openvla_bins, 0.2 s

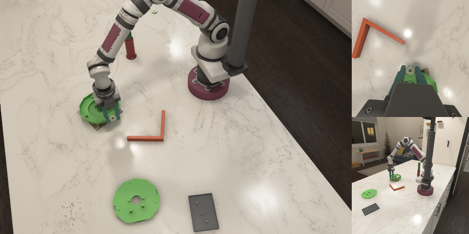R -226 3 1101, 1 61 79, -92 32 -23, 27. Camera 943, -1 -61 -80

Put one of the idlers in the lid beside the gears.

119 120 128 128 145 149 1
